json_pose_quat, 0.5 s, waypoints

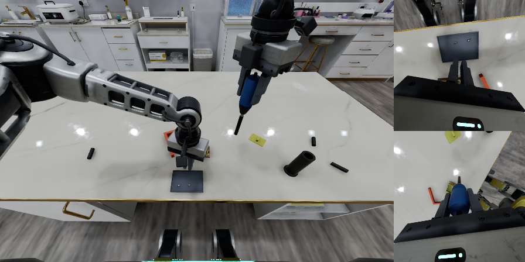R 410 -131 1052, 0 -1 -100, -85 -53 0, 37. L 330 30 831, -13 5 -99, 34 94 0, 7. Base. Head 0 48. Camera 119 0 1238, 67 0 -74, 0 -100 0
{"right": {"position": [0.410, -0.131, 1.052], "rotation": [0.002, 0.875, -0.483, 0.003], "gripper": 0.037}, "left": {"position": [0.330, 0.030, 0.831], "rotation": [0.070, -0.170, -0.983, -0.011], "gripper": 0.007}, "base": [0.000, 0.000, 0.000], "head": [-0.001, 0.837]}

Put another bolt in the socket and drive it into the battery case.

{"right": {"position": [0.409, -0.131, 1.053], "gripper": 0.027}, "left": {"position": [0.299, 0.019, 0.823], "rotation": [0.009, -0.440, -0.898, -0.002], "gripper": 0.009}, "head": [-0.001, 0.835]}
